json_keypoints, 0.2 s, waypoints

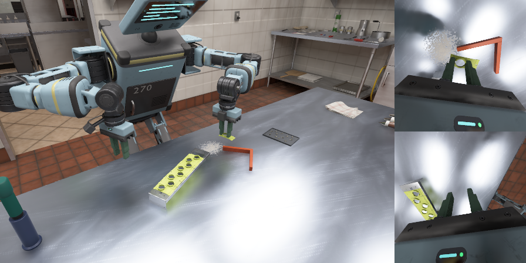R 447 -300 132, 0 0 -100, -91 -40 0, 33. L 512 129 95, 0 0 -100, 97 26 0, 25. Base. Camera 1144 -490 601, -70 52 -49, 60 80 0
{"right": {"points": [446.7, -300.2, 251.6, 471.5, -289.2, 131.7, 422.8, -310.6, 131.5]}, "left": {"points": [512.5, 128.0, 214.9, 534.0, 134.4, 94.9, 490.5, 122.7, 94.9]}, "base": [0.0, 0.0, 0.000]}

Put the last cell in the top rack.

{"right": {"points": [446.7, -301.0, 251.4, 471.4, -289.5, 131.5, 422.7, -310.9, 131.2]}, "left": {"points": [509.9, 79.9, 217.8, 528.7, 86.5, 97.8, 490.5, 74.1, 97.9]}, "base": [0.0, -0.2, 0.000]}
